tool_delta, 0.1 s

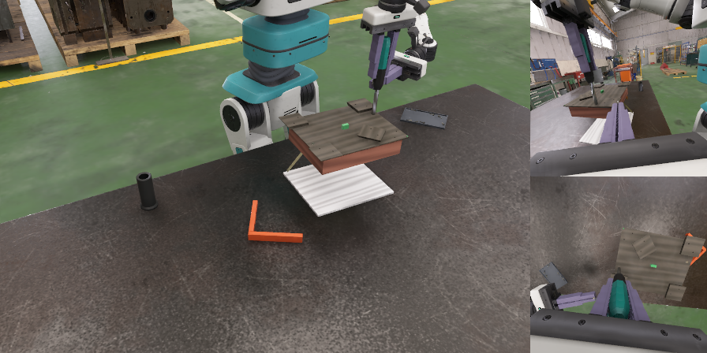R 291 493 1128, -3 100 7, -90 1 -44, 27. L 318 587 1253, -73 14 -66, -67 0 74, 2. Base. Camera 802, 0 59 81, 100 0 0

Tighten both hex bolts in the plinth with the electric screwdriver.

R500500500500500500473 L499499500500500500498 B500500500
